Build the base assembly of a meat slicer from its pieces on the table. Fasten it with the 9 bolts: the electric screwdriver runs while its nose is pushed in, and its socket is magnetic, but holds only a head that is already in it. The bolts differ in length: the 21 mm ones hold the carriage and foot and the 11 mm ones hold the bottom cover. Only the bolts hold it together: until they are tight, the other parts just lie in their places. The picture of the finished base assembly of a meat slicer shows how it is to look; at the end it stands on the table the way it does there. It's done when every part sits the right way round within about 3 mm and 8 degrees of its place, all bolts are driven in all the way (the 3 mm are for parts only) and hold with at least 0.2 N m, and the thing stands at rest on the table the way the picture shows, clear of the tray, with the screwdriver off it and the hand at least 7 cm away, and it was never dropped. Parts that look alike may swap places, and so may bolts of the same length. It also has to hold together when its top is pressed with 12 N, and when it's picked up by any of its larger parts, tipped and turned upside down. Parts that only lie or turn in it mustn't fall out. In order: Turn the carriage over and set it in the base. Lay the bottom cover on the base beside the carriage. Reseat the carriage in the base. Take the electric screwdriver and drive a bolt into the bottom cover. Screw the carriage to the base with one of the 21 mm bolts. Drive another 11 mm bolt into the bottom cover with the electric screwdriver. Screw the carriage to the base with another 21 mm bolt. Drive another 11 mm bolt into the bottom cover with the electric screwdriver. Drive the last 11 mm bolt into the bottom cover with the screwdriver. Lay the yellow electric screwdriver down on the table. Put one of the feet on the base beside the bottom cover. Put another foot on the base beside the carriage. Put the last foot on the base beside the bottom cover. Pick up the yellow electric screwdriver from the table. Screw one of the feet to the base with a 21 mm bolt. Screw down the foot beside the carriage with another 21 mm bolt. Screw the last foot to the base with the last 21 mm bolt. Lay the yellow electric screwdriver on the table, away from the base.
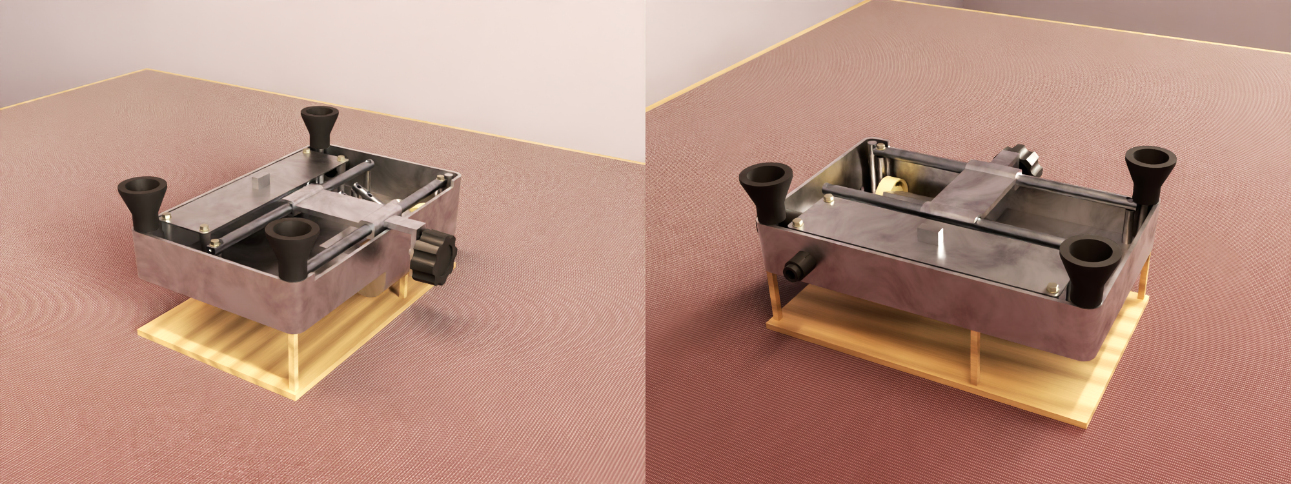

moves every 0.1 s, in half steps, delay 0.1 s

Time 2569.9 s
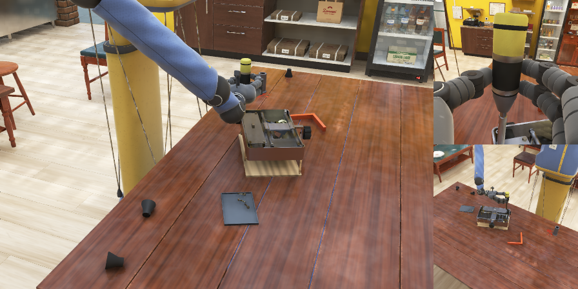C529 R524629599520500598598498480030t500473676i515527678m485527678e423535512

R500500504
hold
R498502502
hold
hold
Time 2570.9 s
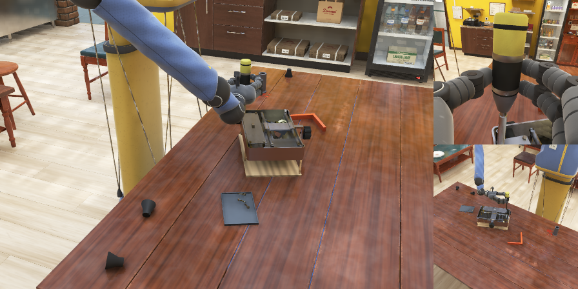C529 R524630599520500598598498480030t500473676i515527678m485527678e424536512

R500502502
hold
R498500504
hold
R498500502500500500500
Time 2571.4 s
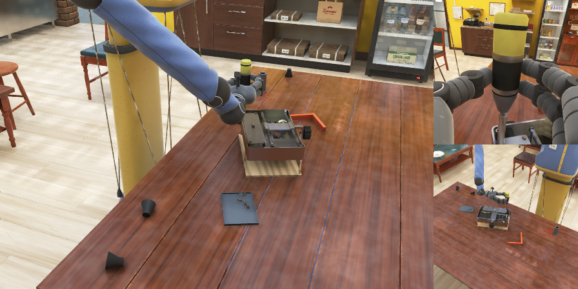C529 R524630599520500598598498480030t500473676i515527678m485527678e424536512

hold
hold
R500500504
hold
R500500502t500519493i500480493m500480493
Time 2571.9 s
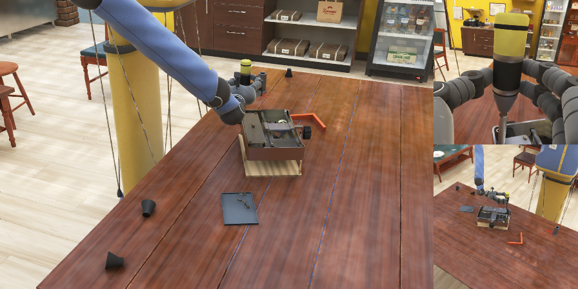C529 R524630599520500598598499480031t500475675i515528679m485528679e424536512

Rm500481494
Ri500481494
R498502504i500482494m500482494
hold
R500500502
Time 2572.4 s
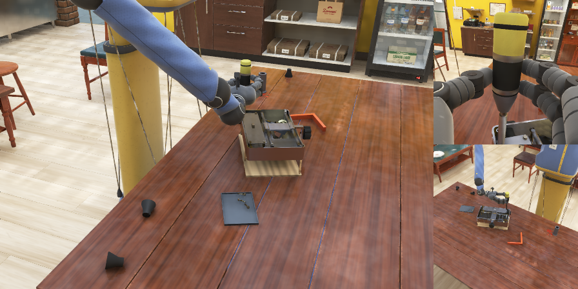C529 R524631599520500598598498480030t500474676i515527678m485527678e424536513

hold
Rt500520493
hold
hold
hold
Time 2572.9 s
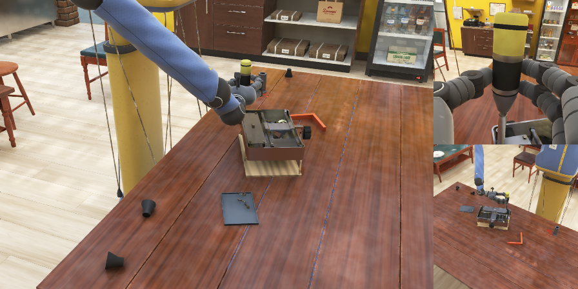C529 R524631599520500598598498480031t500473676i515527678m485527678e424536513

R498500504e438598537
hold
hold
hold
hold
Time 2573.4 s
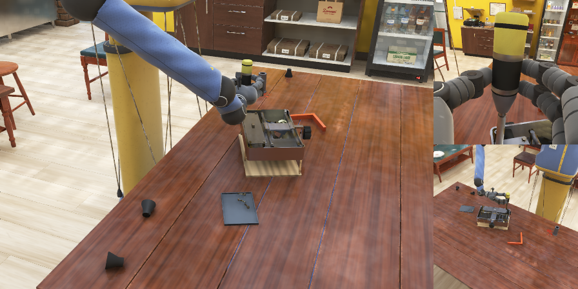C529 R525631599520500598598499480030t500473676i515527678m485526678e420543515

hold
hold
hold
hold
hold
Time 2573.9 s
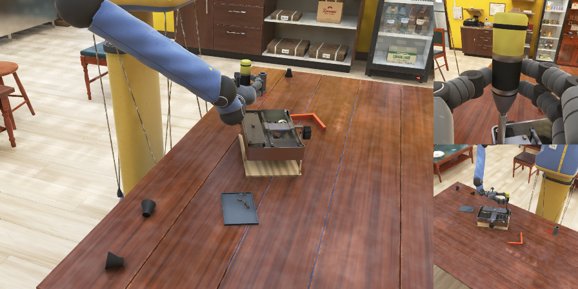C529 R524631599520500598598498480030t500473676i515527678m485526678e416548517

hold
hold
hold
hold
hold
hold
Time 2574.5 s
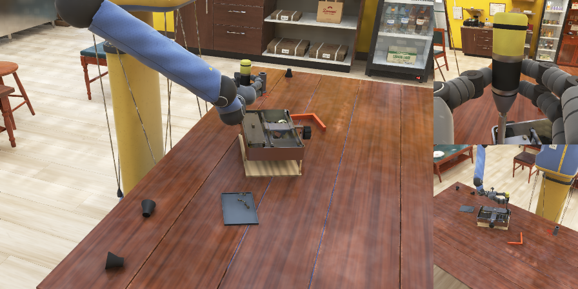C529 R524631599520500598598498480030t500473676i515527678m485526678e416548517

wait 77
R498490502
R496478504500500500500
R496468504
R496460504500500498500
R494458502494498496500
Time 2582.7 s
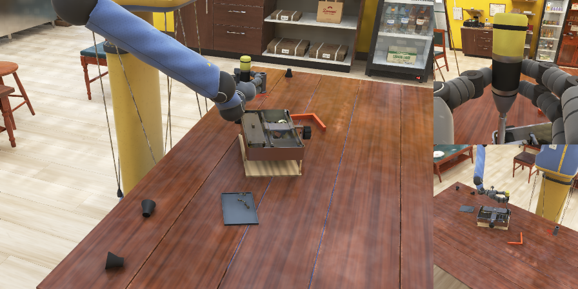C529 R524626599520500598598498480030t500473676i515526678m485526678e414546517

R492458502486496494500
R490460502478494490500
R488462500470494488500
R486464500466492488500
R484468500466492488500
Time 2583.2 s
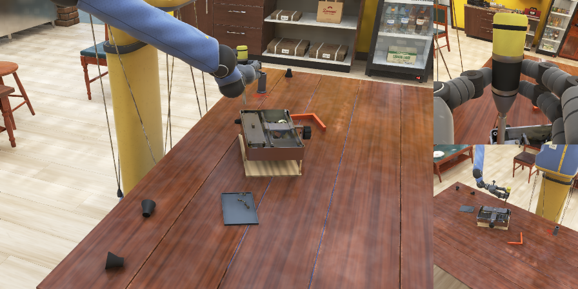C529 R522617599517517597598487485030t500473676i515526678m485526678e410534514

R482476498466492490500
R480484498466490492500
R482490496466490494500
R482498494466490494500
R480506492466490496500
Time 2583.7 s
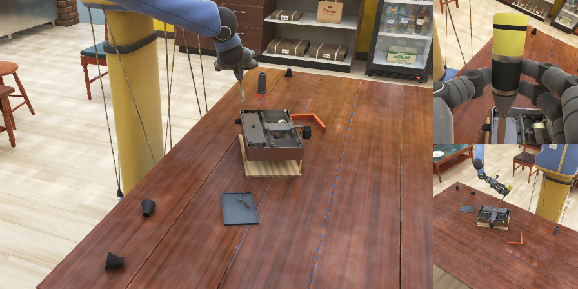C529 R517614597512546588597477499030t500473676i515526678m485526678e406522512

R478512490464490500500
R476518488464492502500
R476520486464494502500
R476526486464496504500
R476530488464498506500
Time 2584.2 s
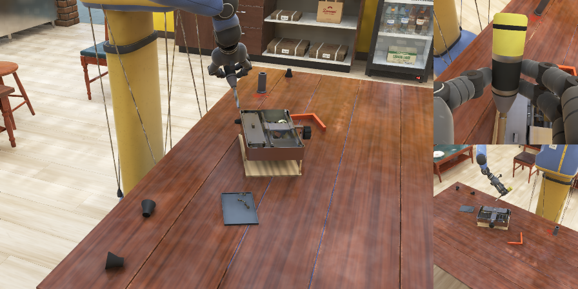C529 R511621593506572569597479513031t500473676i515526678m485526678e405518512

R474536488464500508500
R472542482464504510500
R472548478464508510500
R472554476466510508500
R474558474466512508500
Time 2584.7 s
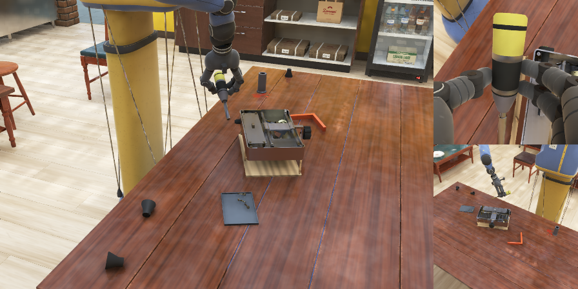C529 R504634587501591542599492514031t500473676i515526678m485526678e407521511

R474562472468516508500
R474570470470520508500
R474576470472522506500e510524504
R474582472474524504500
R474586476476524502500
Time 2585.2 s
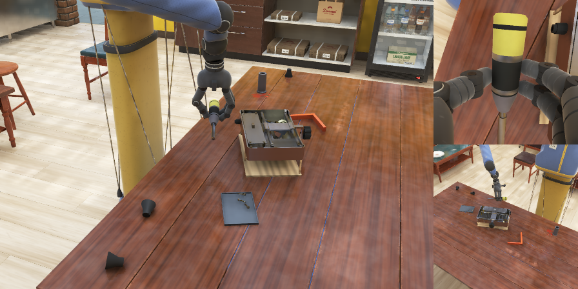C529 R497654577500599517600501498031t500473676i515526678m485526678e411528512

R476580482478520500500
R480570486482518500500
R488560492488512500500
R492552496492508500500
R496540502
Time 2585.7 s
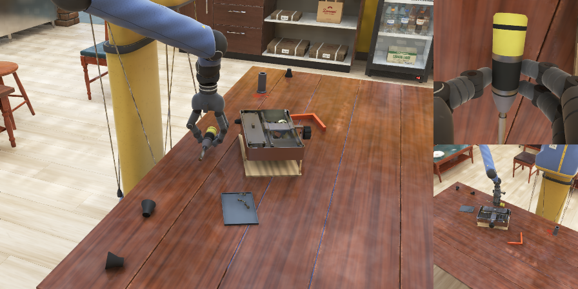C529 R493674572500600502599501483031t500473676i515526678m485526678e413538514

R498530504
R498516504
R498504502
hold
hold
hold
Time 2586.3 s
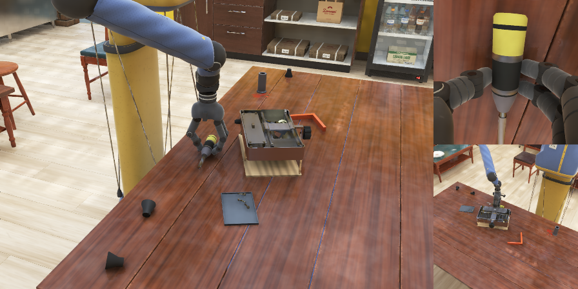C529 R492681572500600500598500482031t500473676i515526678m485526678e414542515

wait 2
R498498502
R498502502
R500504504e504498498
R500502504
R502500502
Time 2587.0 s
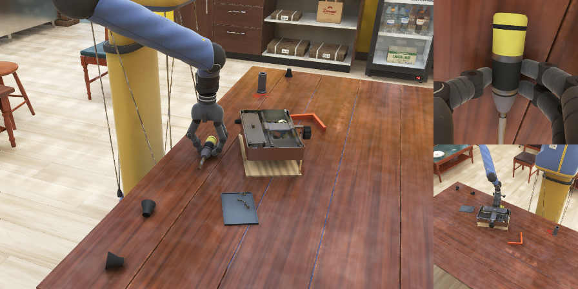C529 R492682572500600500598500482031t500473676i515526678m485526678e415542515

R500502502
R500502502
R500494502
hold
hold
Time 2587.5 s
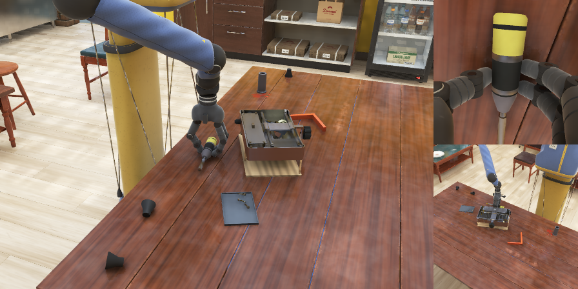C529 R493683572500600500598500482030t500473676i515526678m485526678e415543515

R498496502
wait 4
R500498502t500519493i500485495m500484495
Rt500509497i500493498m500493498
Rt500499500i500501500m500501500
Rt500498500i500502500m500502500
Rt500497500i500503500m500503500
Rt500497500i500504500m500504500
Rt500493500i500507500m500507500
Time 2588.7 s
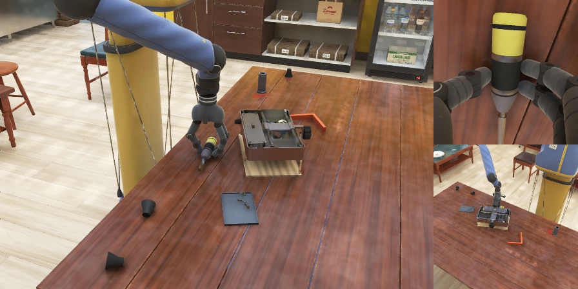C529 R493683572500600500598500482036t500470677i515528678m485528678e415543515

hold
hold
hold
Rm500501500
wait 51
R498484502
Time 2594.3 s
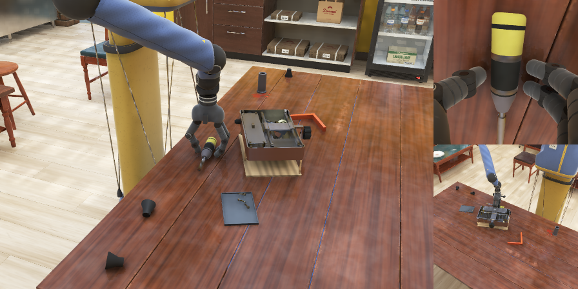C529 R493683572500600501598500482050t500463677i515535678m485535678e415543515

R498462502
R496440494498500500500
R490428482496500500500
R478430464494500502500t500499500i500501500m500502500
R466438444490498504500
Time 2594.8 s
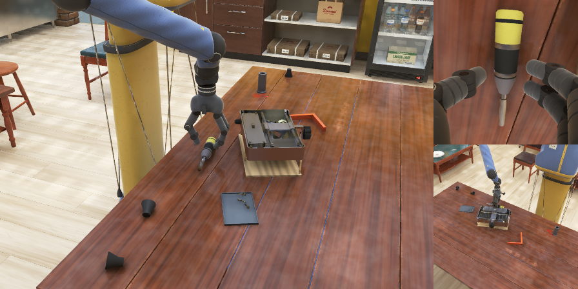C529 R492672570500600499598500482050t500463677i515535678m485535678e412536514

R457448430486498504500t500498500i500502500m500502500
R453456424484500502500
R451464420484500502500t500498500i500502500m500502500
R451470418484500504500i500502500
R451476420482500504500t500498500i500502500m500502500
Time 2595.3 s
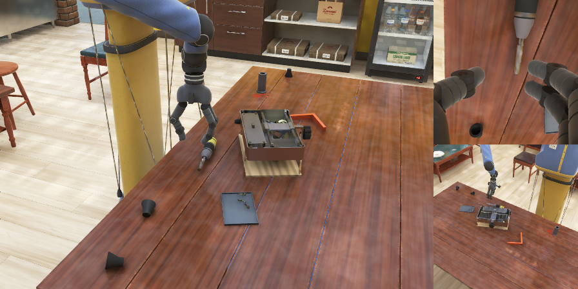C529 R480659550498599487599500483054t500461677i515537678m485537678e400520513

R451484418482500504500
R449492418482500502500t500498500i500502500m500502500
R447498420482498502500
R449504420482498502500
R453510418482500504500
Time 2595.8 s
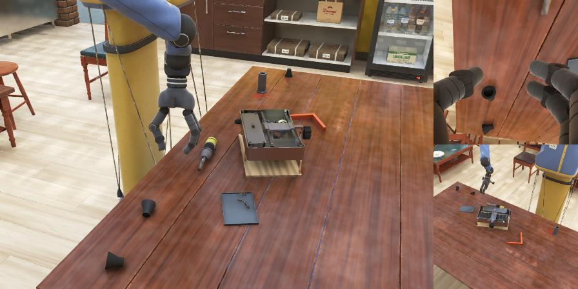C529 R467657527495596472599500483058t500459677i515540678m485540678e391507514

R457518422482500502500
R455526428484500502500
R459528440486500502500
R468526452488498502500
R476524464492498500500
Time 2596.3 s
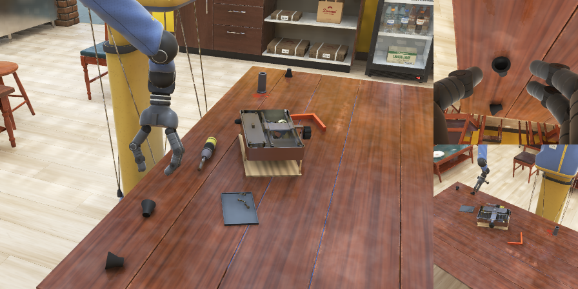C529 R455663506492591459599501483059t500458677i515540678m485540678e388503515

R482518472494500500500
R488510484494500500500
R496504496
hold
hold
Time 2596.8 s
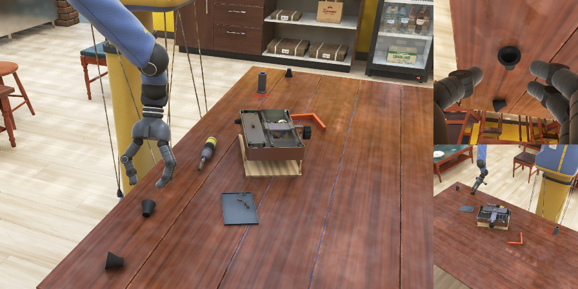C529 R451668499492588454599501484059t500458677i515540678m485540678e388504515

hold
hold
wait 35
R500502502494500500500
R502508500486500502500t500501500i500499500m500499500
R502518500478502504500t500503499i500498500m500498500
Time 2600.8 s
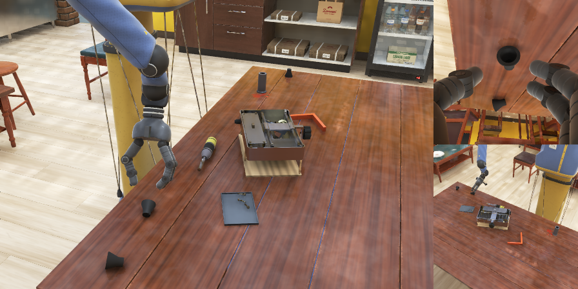C529 R451668499492587451599500484059t500458677i515540678m485540678e389505515

R502522502472502504500t500506499i500496500m500496500
R502524504472502506500t500510498i500493499m500493499
R502522500472502506500t500508499e538570500
R502520496476502504500t500497501i500501500m500501500
R500518492482502502500
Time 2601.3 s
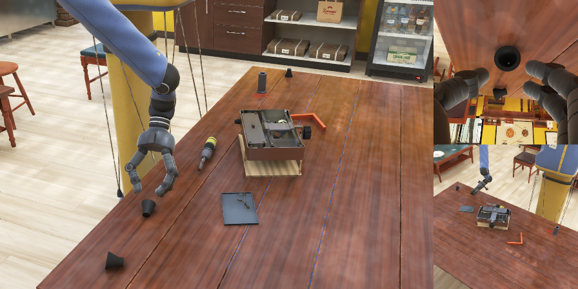C529 R452675497488573433598500482043t500468675i515534677m485534677e396521514

R498520490490500502500i500504501
R498518484
R498520484498500500500
R496518484
R496510490
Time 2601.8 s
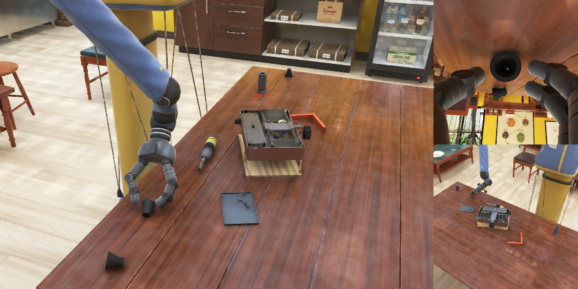C529 R451681493486569429598501482053t500461677i515537678m485537678e399528515

hold
R500496502
hold
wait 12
R498498504
hold
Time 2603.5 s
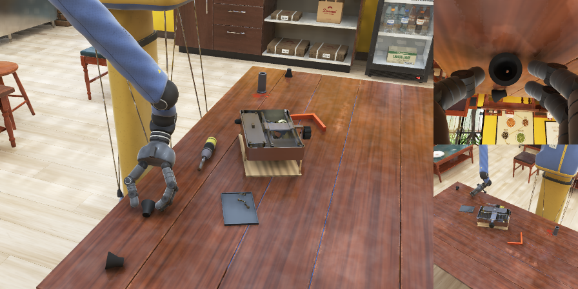C529 R451682491487569429598500482053t500461677i515537678m485537678e399528515

R500498504498500500500
hold
hold
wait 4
Rt500505500i500495500m500496500
hold
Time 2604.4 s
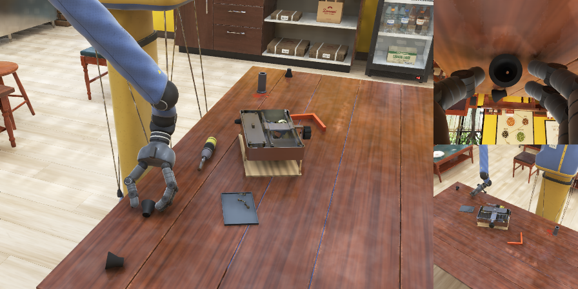C529 R451682492487568428598500482053t500461677i515537678m485537678e399529515

Rt500505500i500495500m500496500
Rt500505500i500495500m500496500
Rt500505500i500495500m500496500
Rt500505500i500495500m500496500
Rt500505500i500495500m500496500
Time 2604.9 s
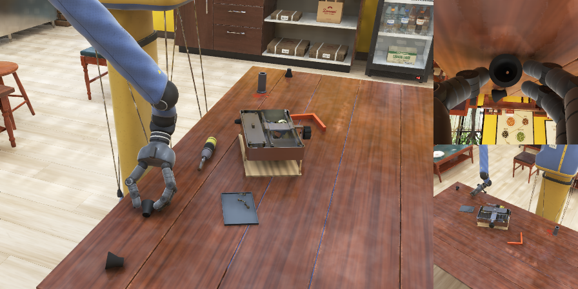C529 R451682492487568428598500482040t500469677i515530678m485532678e399529515

Rt500501500i500500501m500496500
Rt500499500i500501500m500496501
Rm500496501
Ri500500499m500496500
Rm500494500
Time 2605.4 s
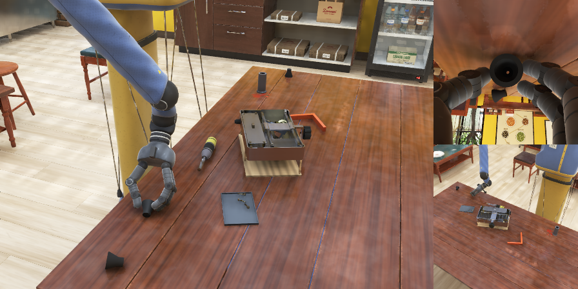C529 R451682492487568428598500482035t500470677i515530678m485526678e399529515

Rm500494500
Rm500495500
Rm500494500
Rm500494500
Rm500495500
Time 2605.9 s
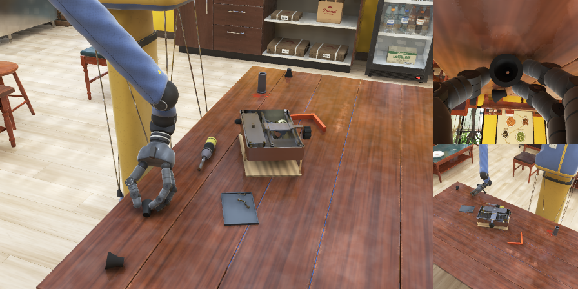C529 R451682492487568428598500482032t500470677i515530678m485519678e399529515

Rm500494500
Rt500502499m500498499
Rt500506498i500497499m500496498
Rt500510497i500494498m500495497
Rt500510497i500492498m500494497
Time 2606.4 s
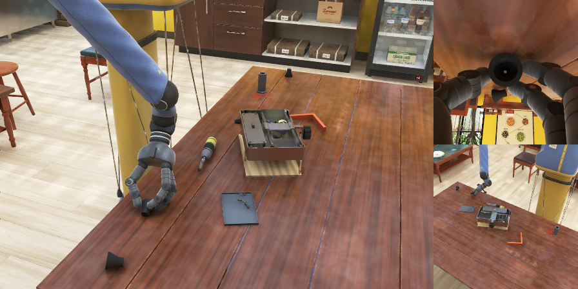C529 R451682492487568428598500482028t500471676i515529678m485513678e399529515

Rt500508498
hold
Rm500496499
Ri500492498
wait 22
Rm500497499
hold
hold
hold
Ri500491498
hold
hold
Ri500492498
hold
hold
hold
hold
hold
hold
hold
hold
hold
hold
hold
hold
hold
hold
hold
hold
hold
hold
hold
hold
Rm500498500
R500492504
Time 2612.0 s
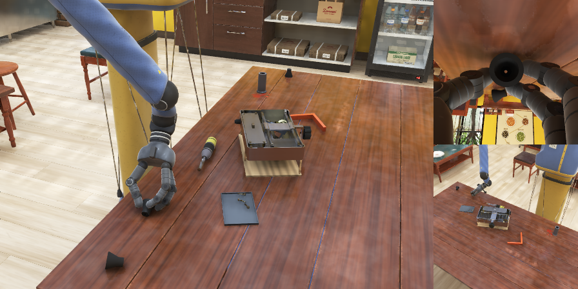C529 R451682492487568428598500482023t500474676i515528677m485511677e399529515

R500470506t500508498i500491498
R504446506502500500500m500497499
R522424506510496500500
R538414506520492502500
R550408504524490502500m500496499
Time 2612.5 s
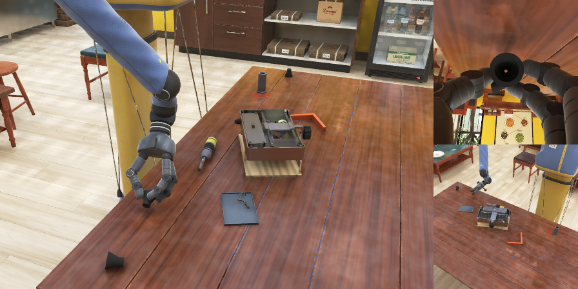C529 R453673492488570430599500484023t500474676i515528677m485511677e397522514

R554410506528490502500i500490498
R562414509532490502500
R568420513534490502500
R574428519536492502500t500508498m500497499
R576436525538494502500
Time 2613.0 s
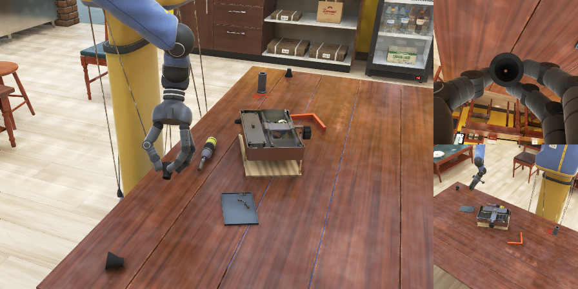C529 R469650495493586450600505494022t500474676i515528678m485510677e391505514

R576446529540496502500
R574454531540498502500
R574460533540500500500
R576464533540502500500
R574472537540504500500t500509497i500490497
